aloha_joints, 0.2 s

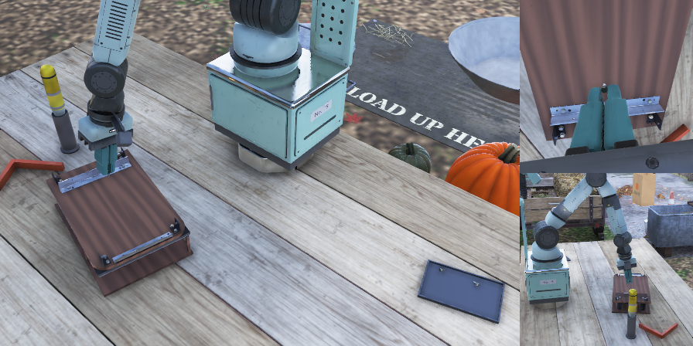R joints -7 38 -19 127 37 9 51, 406 -117 136, 15 -12 -98, 98 -7 16, 6. Camera 835 708 871, -56 -51 -66, -67 75 -1
[-0.119, 0.657, -0.328, 2.214, 0.642, 0.155, 0.890, 0.07]

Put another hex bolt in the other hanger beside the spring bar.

[-0.094, 0.711, -0.423, 2.108, 0.726, 0.317, 1.043, 0.00]
